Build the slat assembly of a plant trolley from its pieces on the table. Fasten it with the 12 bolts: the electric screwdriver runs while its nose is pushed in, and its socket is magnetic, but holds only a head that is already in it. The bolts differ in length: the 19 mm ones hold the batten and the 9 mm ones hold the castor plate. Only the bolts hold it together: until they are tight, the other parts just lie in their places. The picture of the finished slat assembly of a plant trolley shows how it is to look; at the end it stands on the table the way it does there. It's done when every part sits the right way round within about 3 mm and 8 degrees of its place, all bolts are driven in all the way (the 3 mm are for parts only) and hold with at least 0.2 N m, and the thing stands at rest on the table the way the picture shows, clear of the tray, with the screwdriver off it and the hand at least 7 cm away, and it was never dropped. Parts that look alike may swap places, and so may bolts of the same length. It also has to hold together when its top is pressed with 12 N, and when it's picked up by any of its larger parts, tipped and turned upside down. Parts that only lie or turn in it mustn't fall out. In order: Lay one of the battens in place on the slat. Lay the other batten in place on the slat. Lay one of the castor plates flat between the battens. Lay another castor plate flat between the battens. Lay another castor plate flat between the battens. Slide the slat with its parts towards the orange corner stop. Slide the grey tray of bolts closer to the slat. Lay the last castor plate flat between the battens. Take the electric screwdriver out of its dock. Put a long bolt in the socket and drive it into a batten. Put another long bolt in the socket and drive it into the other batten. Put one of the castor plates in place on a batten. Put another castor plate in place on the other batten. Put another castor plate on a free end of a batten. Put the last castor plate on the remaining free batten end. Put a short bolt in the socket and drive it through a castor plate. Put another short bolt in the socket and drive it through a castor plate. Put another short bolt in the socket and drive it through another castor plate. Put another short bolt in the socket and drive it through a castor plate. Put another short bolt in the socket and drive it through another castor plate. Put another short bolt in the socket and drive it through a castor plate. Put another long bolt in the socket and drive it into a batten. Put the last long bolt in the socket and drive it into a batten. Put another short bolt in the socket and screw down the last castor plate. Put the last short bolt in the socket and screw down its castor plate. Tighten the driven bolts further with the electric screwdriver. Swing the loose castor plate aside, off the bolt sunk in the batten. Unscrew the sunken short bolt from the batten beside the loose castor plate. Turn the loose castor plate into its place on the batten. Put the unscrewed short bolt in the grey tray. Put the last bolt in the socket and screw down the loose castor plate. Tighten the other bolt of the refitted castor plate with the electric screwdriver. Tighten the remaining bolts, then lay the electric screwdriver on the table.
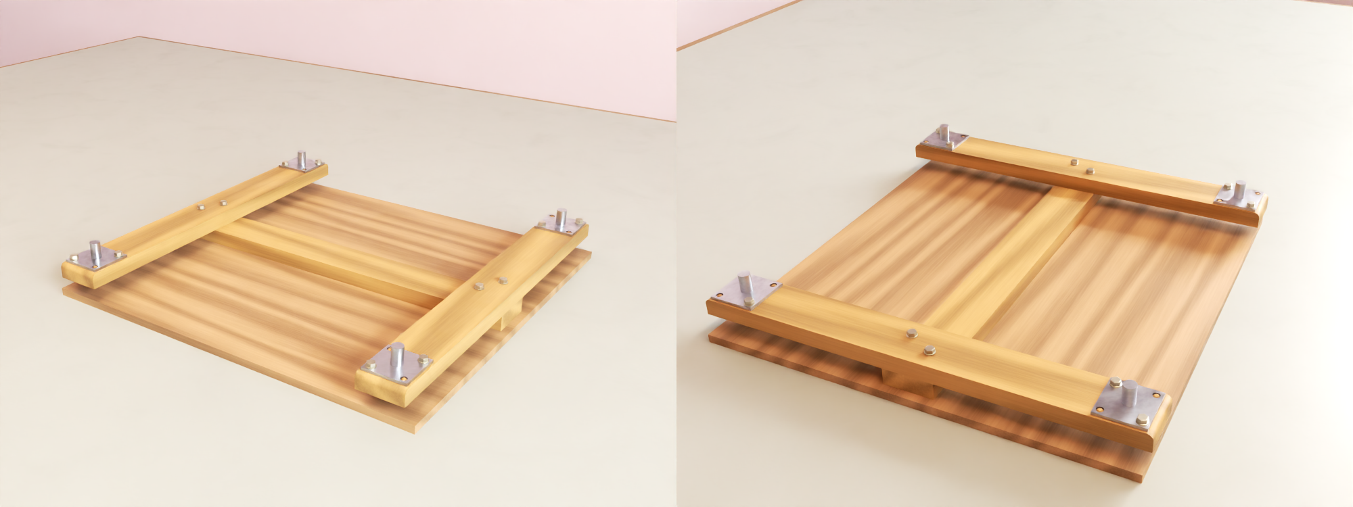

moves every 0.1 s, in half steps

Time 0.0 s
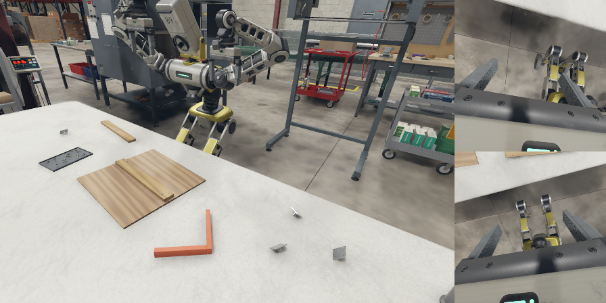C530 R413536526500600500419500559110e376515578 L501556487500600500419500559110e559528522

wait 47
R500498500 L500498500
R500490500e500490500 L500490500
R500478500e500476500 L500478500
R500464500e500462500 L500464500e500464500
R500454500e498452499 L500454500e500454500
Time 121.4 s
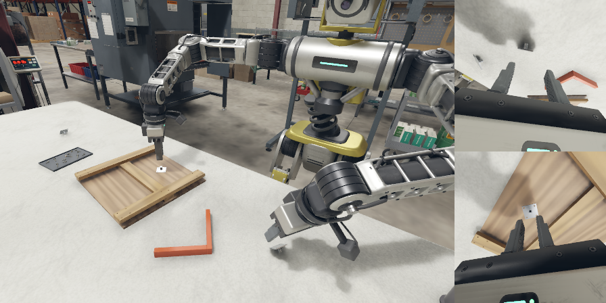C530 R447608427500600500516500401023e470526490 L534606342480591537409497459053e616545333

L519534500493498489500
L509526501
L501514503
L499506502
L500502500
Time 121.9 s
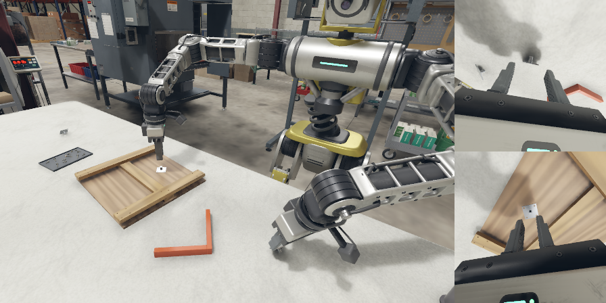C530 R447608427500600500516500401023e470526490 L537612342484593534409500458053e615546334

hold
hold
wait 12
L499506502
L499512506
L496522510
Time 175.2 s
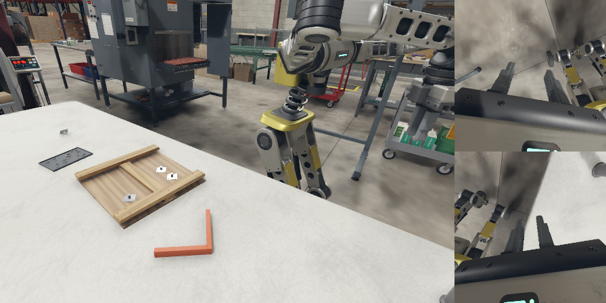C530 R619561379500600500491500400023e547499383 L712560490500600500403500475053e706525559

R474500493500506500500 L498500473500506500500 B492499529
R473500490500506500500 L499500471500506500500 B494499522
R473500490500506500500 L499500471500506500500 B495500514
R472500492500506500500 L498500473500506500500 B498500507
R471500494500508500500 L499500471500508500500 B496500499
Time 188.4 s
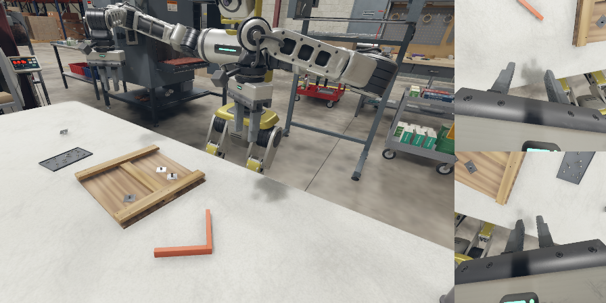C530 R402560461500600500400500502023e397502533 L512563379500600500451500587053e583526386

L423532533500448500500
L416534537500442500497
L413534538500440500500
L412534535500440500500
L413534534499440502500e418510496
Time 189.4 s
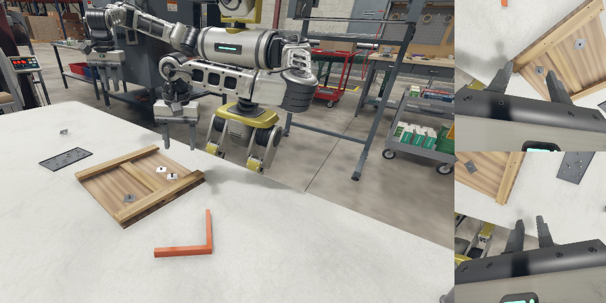C530 R402560461500600500400500502023e397501533 L469584398500600501400500500060e541536384

L422550532500446500497
L424552531500446500500e426522529
L424554531499448502500
L422552532499448502500
L423552533499446502500
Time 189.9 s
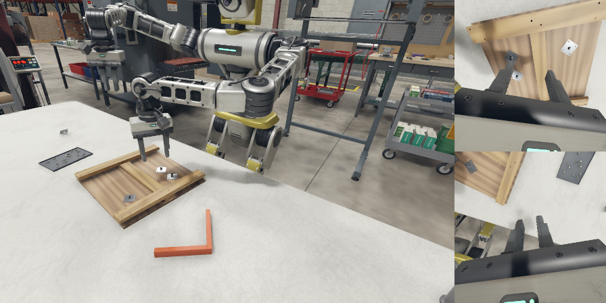C530 R402560461500600500400500502023e397502533 L448598407501600501412501453057e521543394

L429554531499448502500
L435554528499456502500
L449552522499464502500
L466550514499476502500
L482542506499486502500
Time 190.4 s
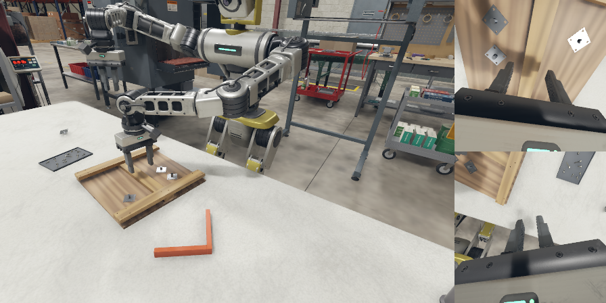C530 R402560461500600500400500502023e397502533 L435611413500600500431500427057e507549407

L493530500
L499518497
hold
hold
hold
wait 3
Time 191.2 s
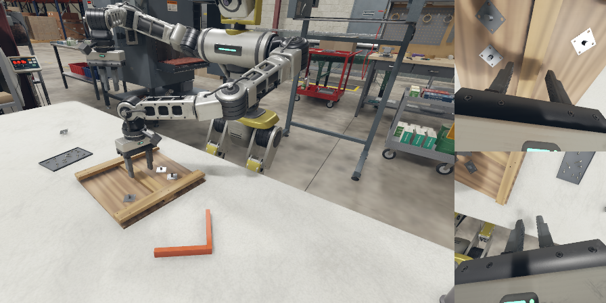C530 R402560461500600500400500502023e397502533 L434615413500600500433500426057e506551409

hold
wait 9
L500506500
L500514500
L500522500
L498524499e494502506
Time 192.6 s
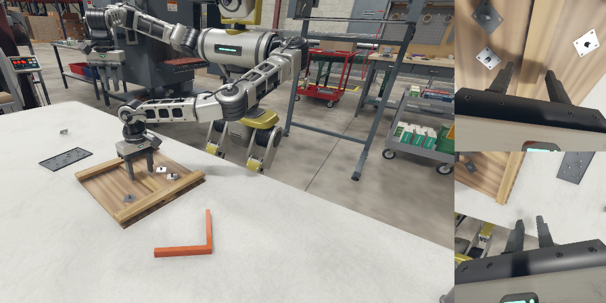C530 R402560461500600500400500502023e397502533 L434618413500600500433500426057e506552410

L498520499
L499512497
L500506500
hold
L500502500500500500460
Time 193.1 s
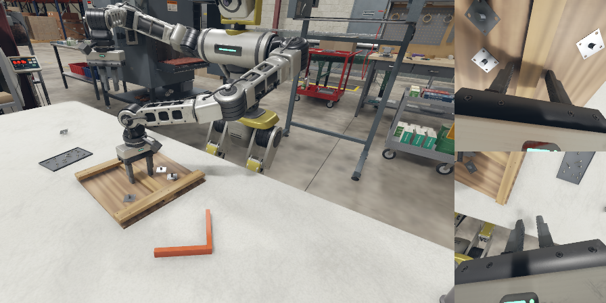C530 R402560461500600500400500502023e397502533 L434621412500600500433500426056e505552411

L500500500500500500460
L500500500500500500460
L500500500500500500490
L500500500500500500490
L500500500500500500490
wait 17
L503498499
L511498497
L521498497
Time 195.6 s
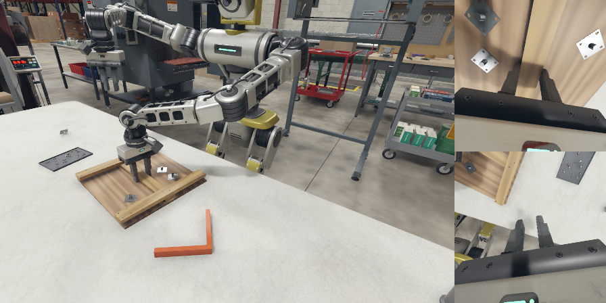C530 R402561461500600500400500502023e397502533 L435621412500600500433500426035e506553410

L532498494
L544498494
L555498491
L562500491
L564500492501498498500
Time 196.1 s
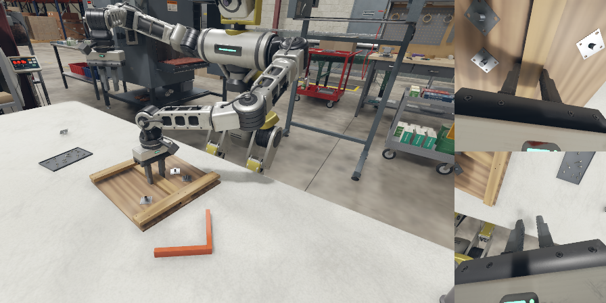C530 R402560461500600500400500502023e397502533 L448621410499600500433500426035e518555401

L556500493
L549500493
L537500493e532496482
L524502496
L511502497
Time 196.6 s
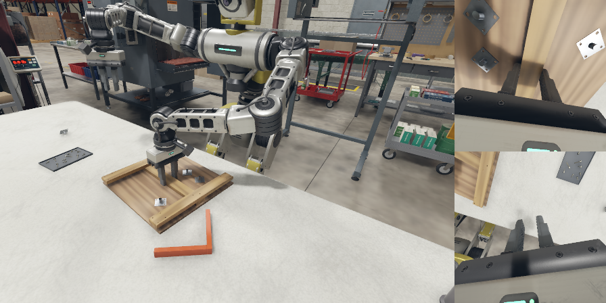C530 R402560461500600500400500502023e397502533 L458621409499600500434500425035e528556395

L506502499
L506502499
hold
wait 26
R498500499500500500508 L503502499500500500517
R490506496500502500500
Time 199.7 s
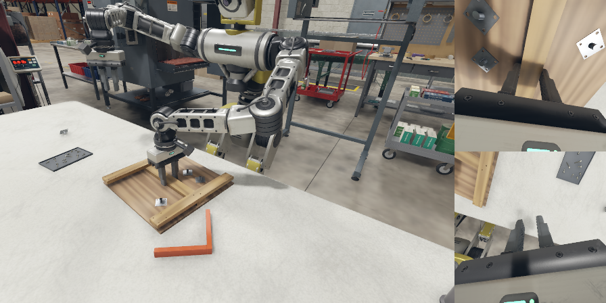C530 R401561461500600500400500502028e397502533 L458621409500600500434500425046e529556395

R481516493500506500524
R465530488500510500500 L500494500
R452544482500516500530 L500486500
R439554477500520500500 L498472499
R431558471500520500522 L497462501
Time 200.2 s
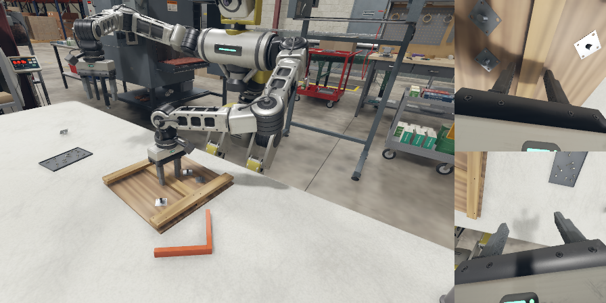C530 R391569457500600501401500513082e396505528 L459618408500600500434500425052e529554394

R429562470500520500500 L498456503
R431564471499522502507 L499458502
R432568472499522502500 L499468502
R435570472499520502500 L502480501
R437572473499518502500
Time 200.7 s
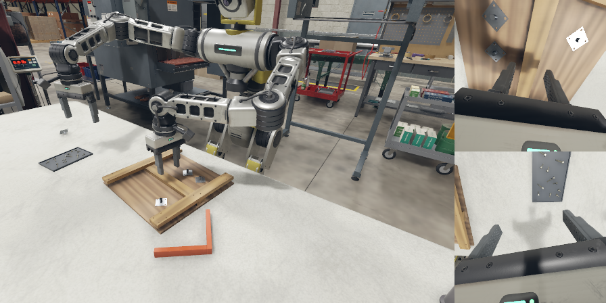C530 R373587450500600501405500532110e394512515 L458609409500600500434500425052e529551393

R439572477497518501500
R439572481498518499500 L500500500
R442572480500518500500
R453570481499514502500
R466566483499510502500
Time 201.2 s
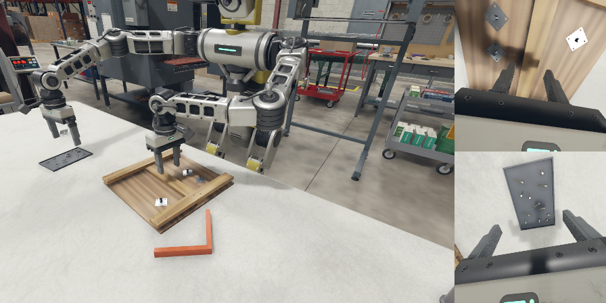C530 R358606445501600501411500546110e396526500 L459608409500600500434500425052e529551392

R479558489499506502500
R490550494499504502500
R497534498
R500520500
R500508500
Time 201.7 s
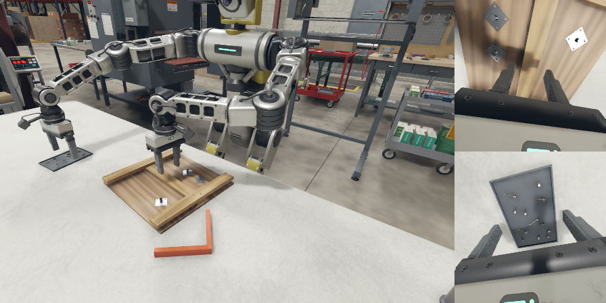C530 R355617443500600500413500549110e399536493 L459608409500600500434500425052e529551392

hold
hold
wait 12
R500502500
R500506500
R501512498
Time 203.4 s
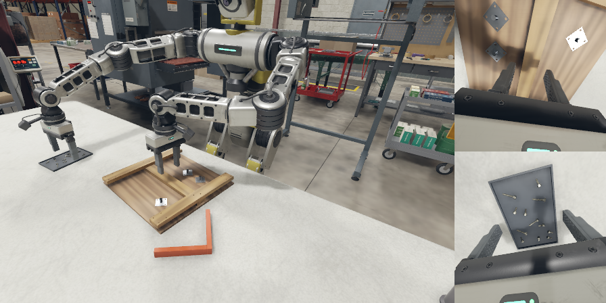C530 R355618443500600500413500549110e400536493 L459608409500600500434500425052e529551392

R498518499
R498518499
R498514499
R500510500
hold
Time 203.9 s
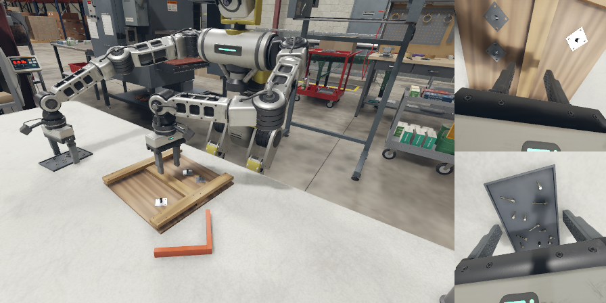C530 R355622443500600500413500549110e401540491 L459608409500600500434500425052e529551392

hold
R500500500500500500460
R500500500500500500460
R500500500500500500460
R500500500500500500490
R500500500500500500490
R500500500500500500490
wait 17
R500498500
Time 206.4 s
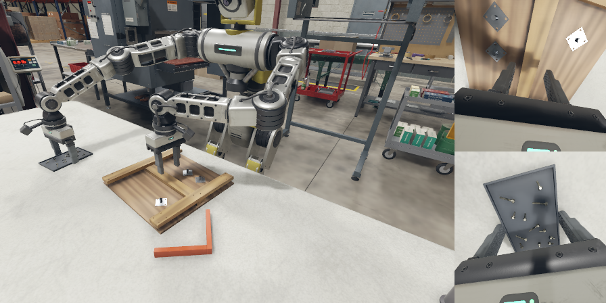C530 R355622443500600500413500549096e401540491 L459608409500600500434500425052e529551392

hold
R502496501e498490499
R505494503
R509492508 L500500500
R516488512
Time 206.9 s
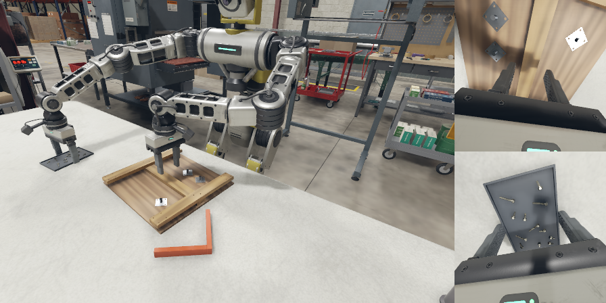C530 R356622444500600500413500549096e400538493 L458609409500600500434500425052e529551393

R520486517
R526486519
R532486524
R540482530
R544484535
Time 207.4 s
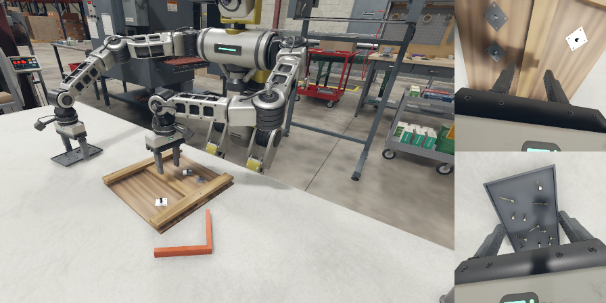C530 R363620450500600500413500549096e395530505 L458608409500600500434500425052e529551393

R551488536
R554492538
R555494541e493496557
R554496543
R552496541
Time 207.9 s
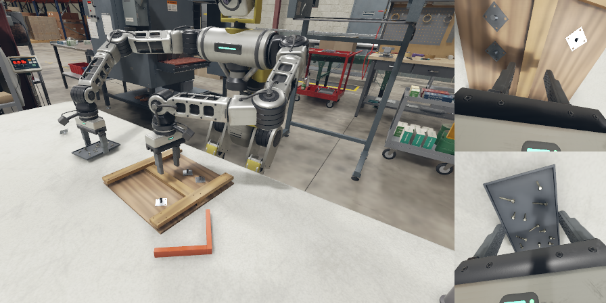C530 R377620460500600500413500549096e393527520 L458608409500600500434500425052e529550393

R550494538
R546494533
R539496529
R532498524
R528498520
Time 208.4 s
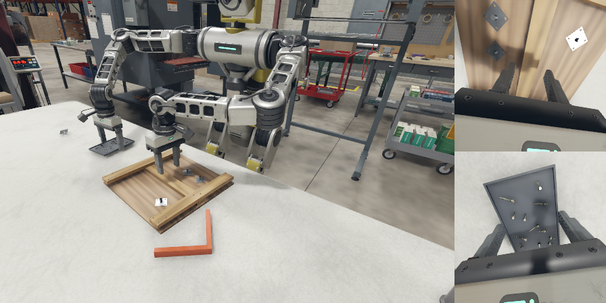C530 R388620469500600500413500549096e393526529 L458608409500600500434500425052e529550393

R523498516e502512520
R516498512 Le498500496
R508498510e502510513
R503496502 Le500492500
R503502502e502508501
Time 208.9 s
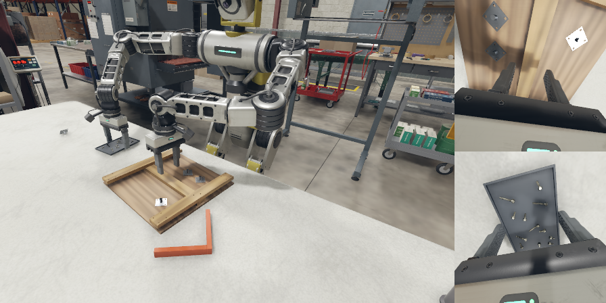C530 R392621472500600500413500549096e394528532 L458609409500600500434500425052e529551392

R501498498
R501502503
R498498499
hold
hold
R500498500
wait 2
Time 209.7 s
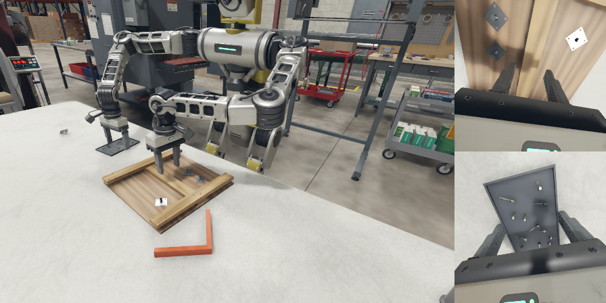C530 R392622472500600500413500549096e394529532 L458608409500600500434500425052e529550392

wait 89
R500502500500500500514
hold
hold
R502502501
hold
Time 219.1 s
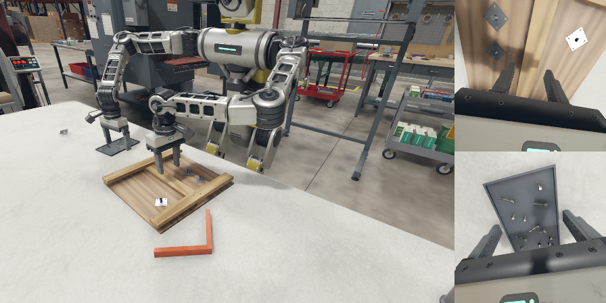C530 R392623472500600500413500549110e394529532 L458608409500600500434500425052e529550392

R502494501
R500486500
R498472499
R497460501500500500496
R492450502500496500500
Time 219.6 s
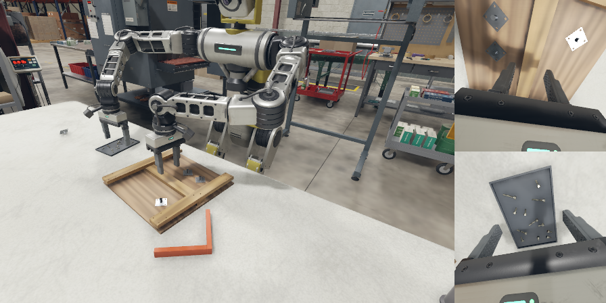C530 R392616472500600500413500549110e394527535 L458608409500600500434500425052e529550392

R481450507502488501485
R462458512505478503500
R445468517507468507469
R427476523509456508500
R414482529511450509485
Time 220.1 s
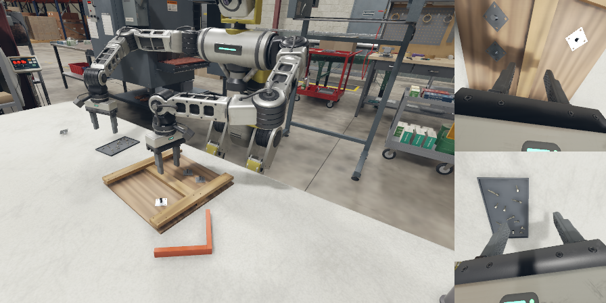C530 R378606476494600505403493522065e395524539 L458608409500600500434500425052e529550392

R406486534514448508500e499490497
R405488533515446507492
R406490531516444508500
R407496529517446506500
R410498531518446504500
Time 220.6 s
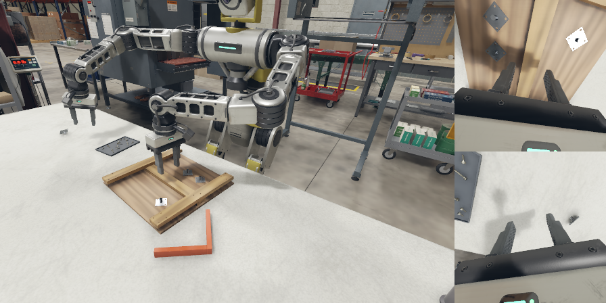C530 R353604485484598514404489473056e394523537 L458608409500600500434500425052e529549393

R412502535518446504500
R412506535518446504500
R411510534520448503503e496504465
R417514528520452503500 Le499508497
R425518522520458503500e497518456
